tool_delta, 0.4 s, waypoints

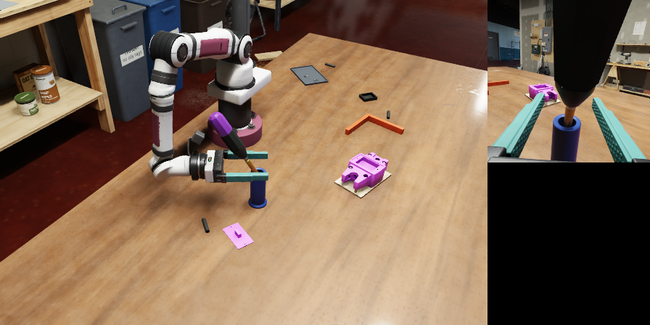R 48 647 835, 100 -3 -3, -3 0 -100, 72. Camera 1528, 0 61 79, 100 0 0

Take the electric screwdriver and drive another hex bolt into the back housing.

R574499429500500500503
